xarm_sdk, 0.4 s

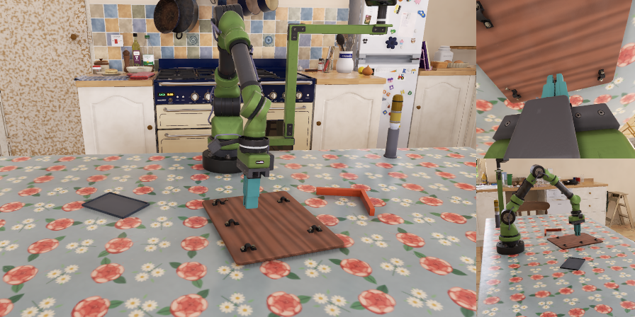R 442 25 62, 7 -4 -100, 98 18 6, 6. Camera 1259 -83 433, -95 9 -31, 9 100 1
arm.set_servo_cartesian([442.0, 24.7, 61.9, 176.7, 3.0, 100.2])
arm.set_gripper_position(56)

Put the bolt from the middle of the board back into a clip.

arm.set_servo_cartesian([442.6, 14.6, 47.8, 179.6, 13.1, 102.6])
arm.set_gripper_position(0)
